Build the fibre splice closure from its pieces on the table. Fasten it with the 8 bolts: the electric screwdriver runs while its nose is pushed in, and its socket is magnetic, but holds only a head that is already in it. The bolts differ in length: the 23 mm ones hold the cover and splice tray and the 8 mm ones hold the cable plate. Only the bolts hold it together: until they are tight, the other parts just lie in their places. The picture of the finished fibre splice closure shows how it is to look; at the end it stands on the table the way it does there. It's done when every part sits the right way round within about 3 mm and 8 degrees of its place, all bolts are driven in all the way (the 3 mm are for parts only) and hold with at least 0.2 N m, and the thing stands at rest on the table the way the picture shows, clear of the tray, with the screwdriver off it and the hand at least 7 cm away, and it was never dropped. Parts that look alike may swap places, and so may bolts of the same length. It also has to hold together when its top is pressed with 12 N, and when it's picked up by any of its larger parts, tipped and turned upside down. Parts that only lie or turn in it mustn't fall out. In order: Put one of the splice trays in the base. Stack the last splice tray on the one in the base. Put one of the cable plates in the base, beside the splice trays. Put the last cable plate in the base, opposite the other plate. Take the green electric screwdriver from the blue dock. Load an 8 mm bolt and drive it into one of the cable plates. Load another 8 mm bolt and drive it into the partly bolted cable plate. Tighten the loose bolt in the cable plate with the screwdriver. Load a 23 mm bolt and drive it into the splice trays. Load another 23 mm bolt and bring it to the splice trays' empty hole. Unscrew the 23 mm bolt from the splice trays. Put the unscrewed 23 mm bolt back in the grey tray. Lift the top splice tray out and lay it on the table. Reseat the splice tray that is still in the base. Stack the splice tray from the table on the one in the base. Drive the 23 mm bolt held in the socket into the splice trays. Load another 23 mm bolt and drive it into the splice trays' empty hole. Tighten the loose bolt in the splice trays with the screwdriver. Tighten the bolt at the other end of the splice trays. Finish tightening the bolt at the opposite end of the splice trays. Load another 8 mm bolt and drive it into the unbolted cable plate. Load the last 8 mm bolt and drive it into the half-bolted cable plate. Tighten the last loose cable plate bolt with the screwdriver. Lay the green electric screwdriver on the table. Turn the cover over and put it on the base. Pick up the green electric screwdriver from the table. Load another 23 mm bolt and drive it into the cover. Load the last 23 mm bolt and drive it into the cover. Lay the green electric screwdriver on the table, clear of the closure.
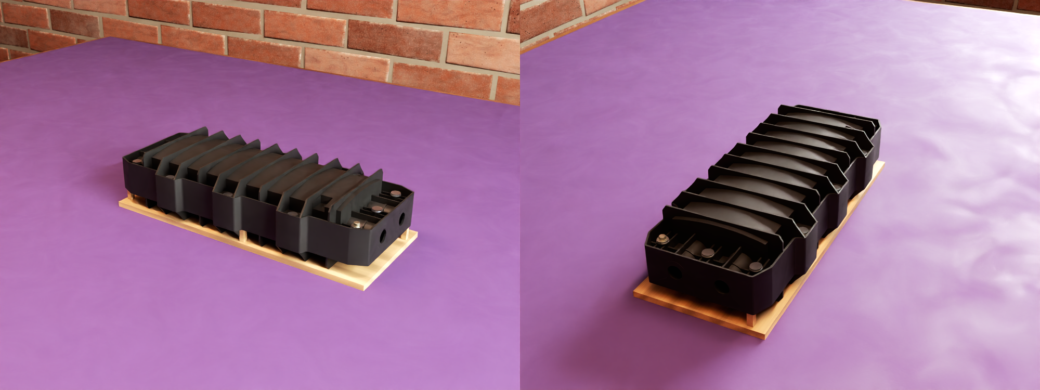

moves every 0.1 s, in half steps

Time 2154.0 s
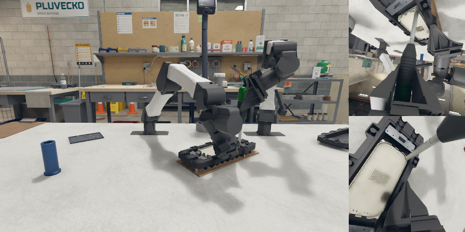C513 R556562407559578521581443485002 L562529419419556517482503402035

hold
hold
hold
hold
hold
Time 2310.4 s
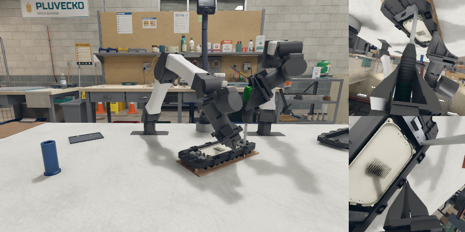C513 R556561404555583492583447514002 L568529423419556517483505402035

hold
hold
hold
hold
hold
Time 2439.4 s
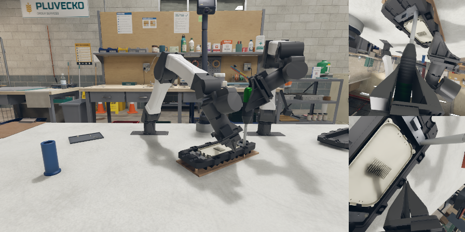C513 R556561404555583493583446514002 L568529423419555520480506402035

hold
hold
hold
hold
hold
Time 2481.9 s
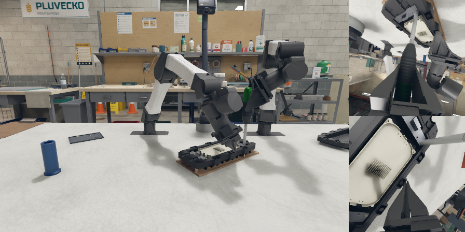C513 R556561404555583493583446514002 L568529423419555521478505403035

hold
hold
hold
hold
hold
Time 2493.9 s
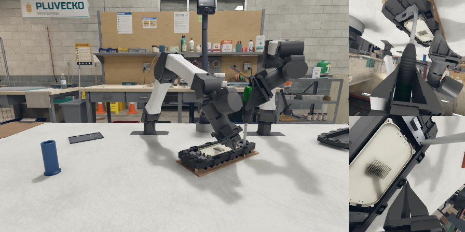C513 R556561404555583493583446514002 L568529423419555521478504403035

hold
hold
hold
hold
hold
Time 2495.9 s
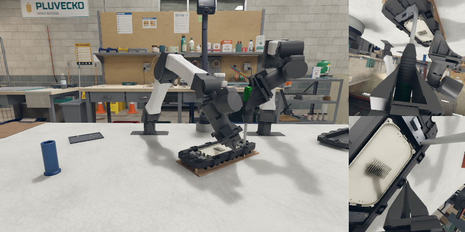C513 R556561404555583493583446514002 L568528423419555521478504403035

L494482480484500504500
L492480486488500508500
L488474492492500510500
L488474492492500512500
hold
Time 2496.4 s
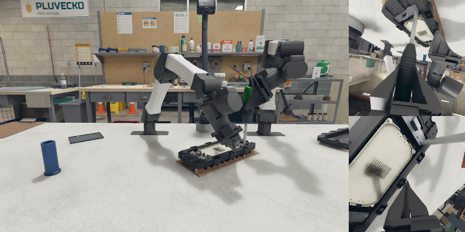C513 R556561404555583493583446514002 L568529423419555521478504403035

hold
hold
hold
hold
hold
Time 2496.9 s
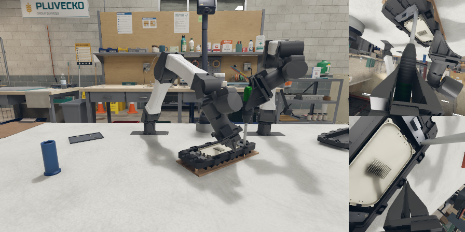C513 R556561404555583493583446514002 L568529423419555520478504403035

hold
hold
hold
hold
hold
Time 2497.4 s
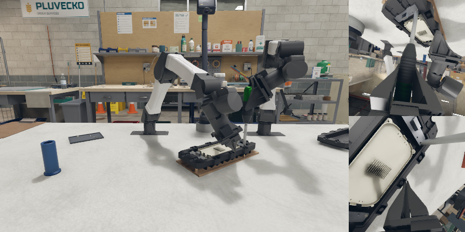C513 R556561404555583493583446514002 L568529423419555520478504403035

hold
hold
hold
hold
hold
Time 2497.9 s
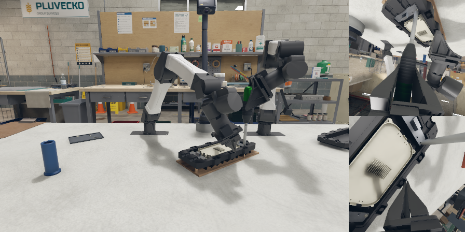C513 R556561404555583493583446514002 L568529423419555520478504403035

hold
hold
hold
hold
hold
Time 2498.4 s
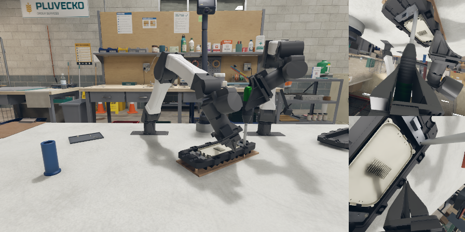C513 R556561404555583493583446514002 L568529423419555520478504403035

hold
hold
hold
hold
hold
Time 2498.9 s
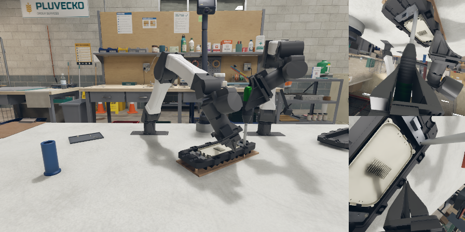C513 R556561404555583493583446514002 L568529423419555520478504403035

hold
hold
hold
hold
hold
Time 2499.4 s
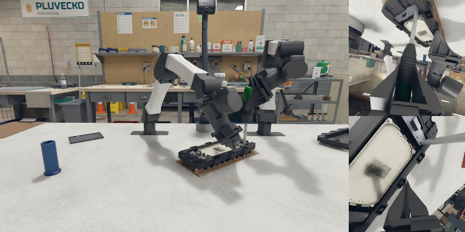C513 R556561404555583493583446514002 L568529423419555520478504403035

hold
hold
hold
hold
hold
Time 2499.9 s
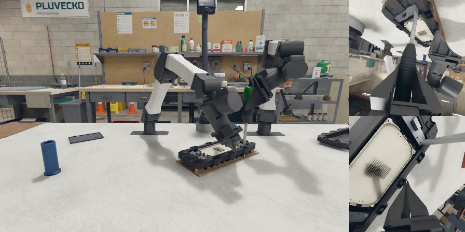C513 R556561404555583493583446514002 L568529423419555520478504403035

hold
hold
hold
hold
hold
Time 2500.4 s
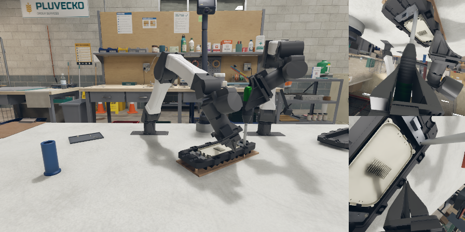C513 R556561404555583493583446514002 L568529423419555520478504403035

hold
hold
hold
hold
hold
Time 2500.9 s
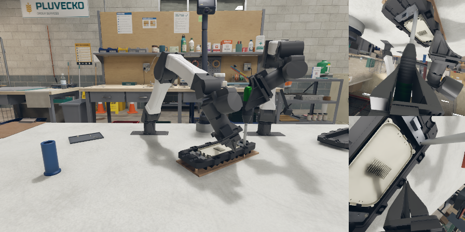C513 R556561404555583493583446514002 L568529423419555520478504403035

hold
hold
hold
hold
hold
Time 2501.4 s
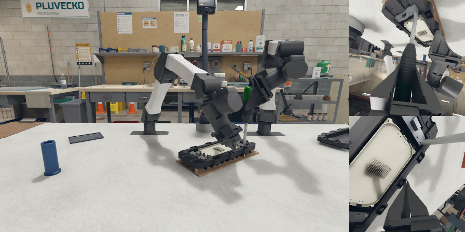C513 R556561404555583493583446514002 L568529423419555520478504403035

hold
hold
hold
hold
hold
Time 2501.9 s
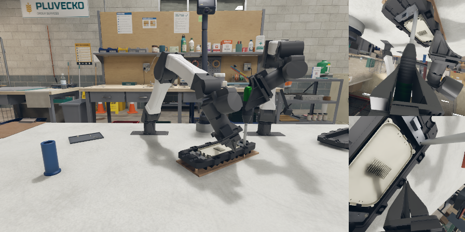C513 R556561404555583493583446514002 L568529423419555520478504403035

hold
hold
hold
hold
hold
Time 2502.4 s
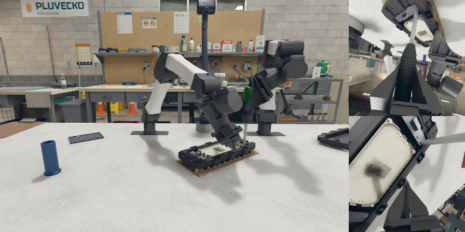C513 R556561404555583493583446514002 L568529423419555520478504403035

hold
hold
hold
hold
hold
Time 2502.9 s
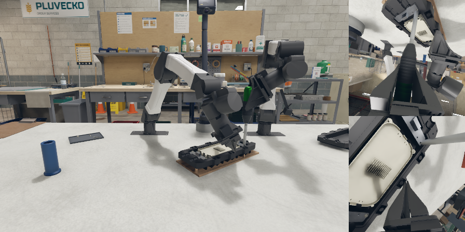C513 R556561404555583493583446514002 L568529423419555520478504403035

hold
hold
hold
hold
hold
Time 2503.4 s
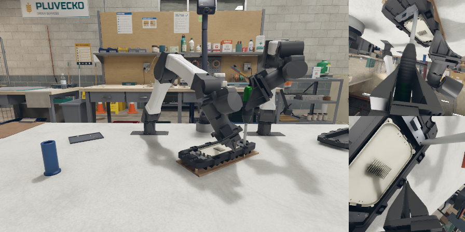C513 R556561404555583493583446514002 L568529423419555520478504403035

hold
hold
hold
hold
hold
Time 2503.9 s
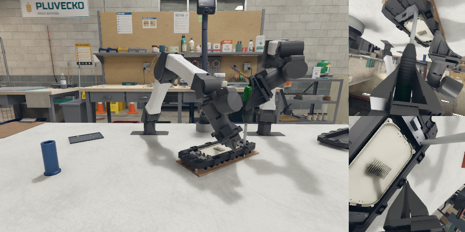C513 R556561404555583493583446514002 L568529423419555520478504403035

hold
hold
hold
hold
hold
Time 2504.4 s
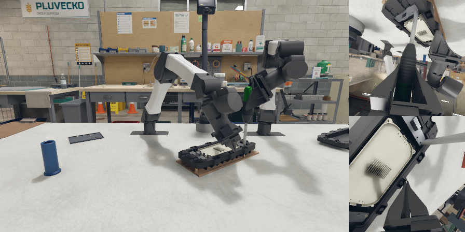C513 R556561404555583493583446514002 L568529423419555520478504403035

hold
hold
hold
hold
hold
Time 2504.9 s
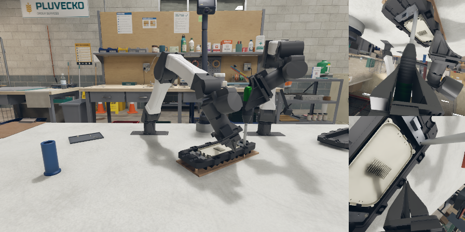C513 R556561404555583493583446514002 L568529423419555520478504403035

hold
hold
hold
hold
hold
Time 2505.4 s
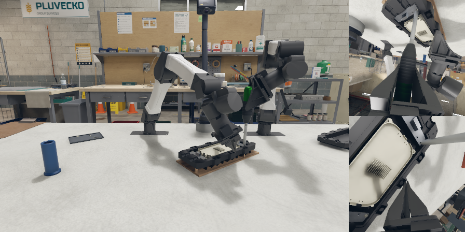C513 R556561404555583493583446514002 L568529423419555520478504403035

hold
hold
hold
hold
hold
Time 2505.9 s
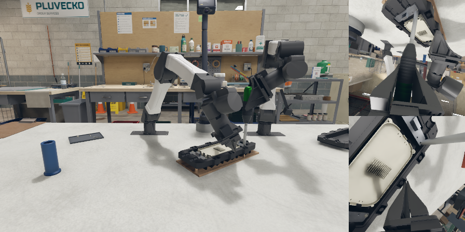C513 R556561404555583493583446514002 L568529423419555520478504403035

hold
hold
hold
hold
hold
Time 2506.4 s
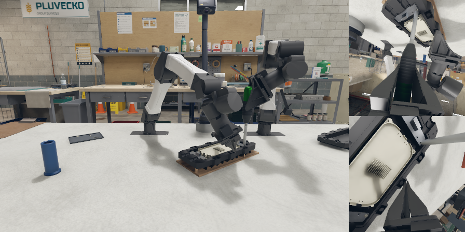C513 R556561404555583493583446514002 L568529423419555520478504403035

hold
hold
hold
hold
hold
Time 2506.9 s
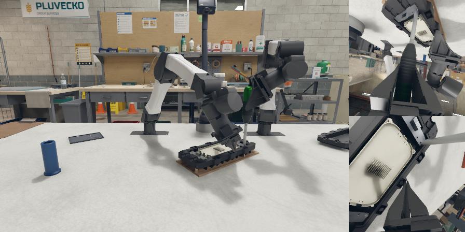C513 R556561404555583493583446514002 L568529423419555520478504403035

L490474490
L492474486
L494474486490498512500
hold
L492472488
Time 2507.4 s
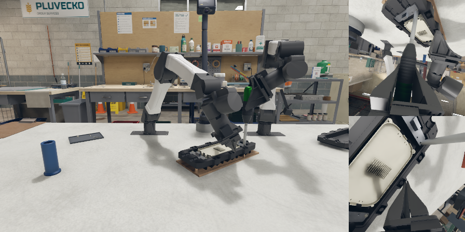C513 R556561404555583493583446514002 L568529423419555520478504402035

hold
hold
hold
hold
hold
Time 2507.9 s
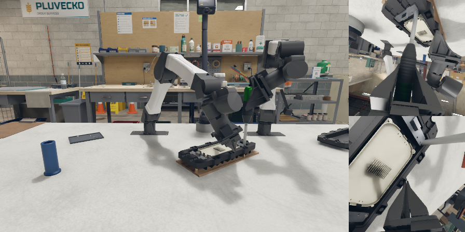C513 R556561404555583493583446514002 L568529423419555520478504402035

hold
hold
hold
hold
hold
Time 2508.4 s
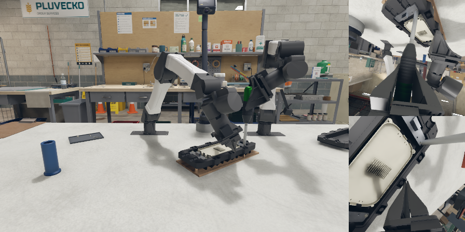C513 R556561404555583493583446514002 L568529423419555520478504402035

hold
hold
hold
hold
hold
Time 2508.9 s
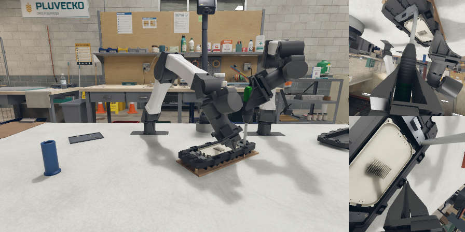C513 R556561404555583493583446514002 L568529423419555520478504402035

hold
hold
hold
hold
hold
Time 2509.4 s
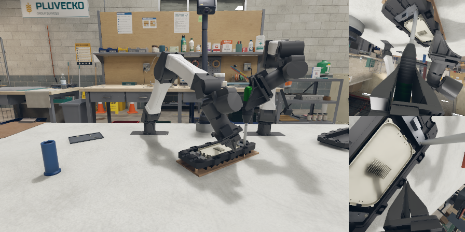C513 R556561404555583493583446514002 L568529423419555520478504402035

hold
hold
hold
hold
hold
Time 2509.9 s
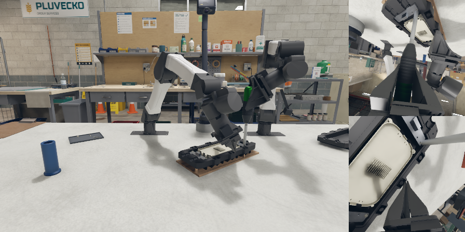C513 R556561404555583493583446514002 L568529423419555520478504402035

hold
hold
hold
hold
hold
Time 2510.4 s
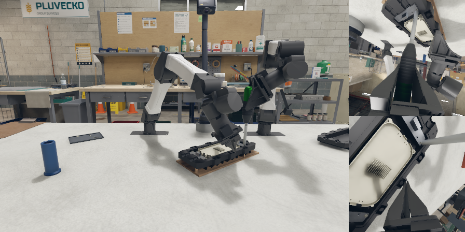C513 R556561404555583493583446514002 L568529423419555520478504402035

hold
hold
hold
hold
hold
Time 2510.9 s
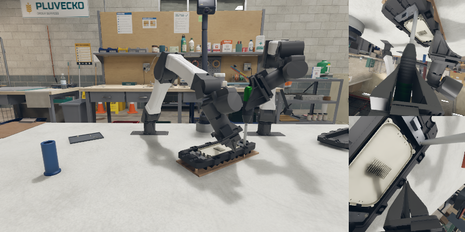C513 R556561404555583493583446514002 L568529423419555520478504402035

hold
hold
hold
hold
hold
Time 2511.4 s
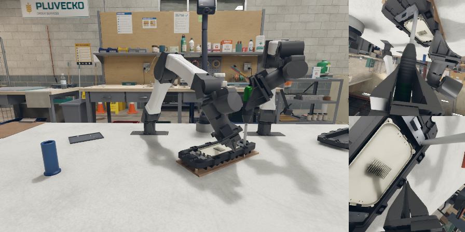C513 R556561404555583493583446514002 L568529423419555520478504402035

hold
hold
hold
hold
hold
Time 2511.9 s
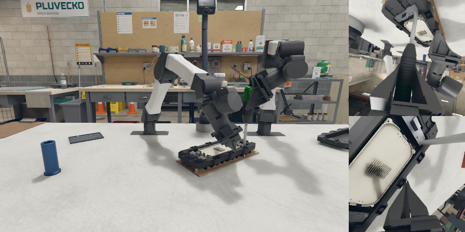C513 R556561404555583493583446514002 L568529423419555520479504402035

hold
hold
hold
hold
hold
